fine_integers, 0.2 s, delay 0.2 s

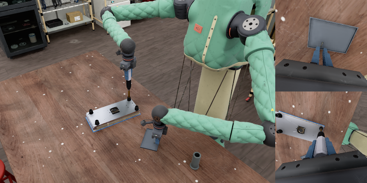R 571 -195 230, 1 0 -100, -93 -37 -1, 29. L 649 182 34, 0 -1 -100, -83 -55 0, 12. Base. Camera 1261 790 1061, -48 -62 -62, -79 61 0
57054,-19471,22963,-25974,17594,-84,2930,64868,18209,3379,27640,-14830,31,1173,0,0,0

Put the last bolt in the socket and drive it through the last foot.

57398,-19463,22978,-25997,17613,4,1893,64854,18208,3398,27642,-14831,24,1173,-1,-7,3
